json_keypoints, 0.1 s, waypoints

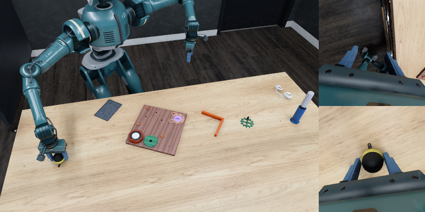R 401 -632 25, 0 0 -100, -67 -74 0, 58. L 421 319 153, 0 0 -100, 48 -88 0, 70. Base. Camera 1205 -749 1044, -49 50 -72, 71 70 -1
{"right": {"points": [401.3, -632.5, 145.3, 427.4, -602.9, 25.4, 374.9, -661.1, 25.2]}, "left": {"points": [421.2, 319.2, 272.6, 442.9, 279.7, 152.6, 399.5, 358.9, 152.7]}, "base": [0.0, 0.0, 0.000]}

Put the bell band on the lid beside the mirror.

{"right": {"points": [401.5, -632.4, 145.2, 422.2, -608.9, 25.3, 380.6, -655.0, 25.1]}, "left": {"points": [420.3, 318.6, 272.7, 442.8, 279.4, 152.7, 399.3, 358.6, 152.7]}, "base": [0.5, -0.2, 0.001]}
